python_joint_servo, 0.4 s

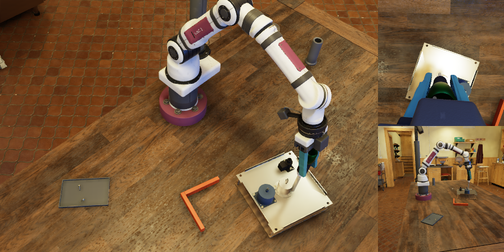R joints 2 31 85 -17 59 -14, 502 -20 962, 24 -2 -97, -7 -100 0, 34. Camera 673 -657 1880, -42 44 -79, 70 71 2
arm.servo_j([0.035, 0.539, 1.481, -0.289, 1.031, -0.238])
arm.gripper.move(0.034)

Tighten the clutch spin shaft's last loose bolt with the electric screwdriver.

arm.servo_j([0.035, 0.544, 1.486, -0.285, 1.018, -0.234])
arm.gripper.move(0.024)
